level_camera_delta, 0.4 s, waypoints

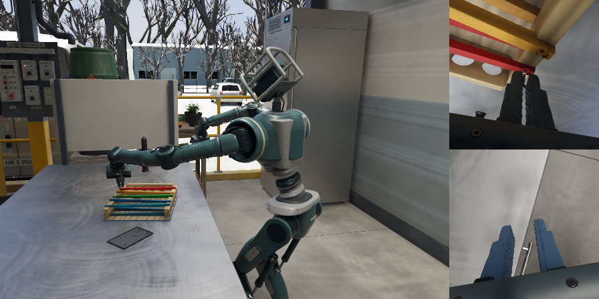R -162 470 1922, -23 93 30, 77 -1 64, 24. L -509 540 1546, -10 85 52, -98 1 -21, 6. Base. Camera 1387, 0 22 97, 100 -1 0

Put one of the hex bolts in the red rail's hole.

L500502499500500500497 B500500500
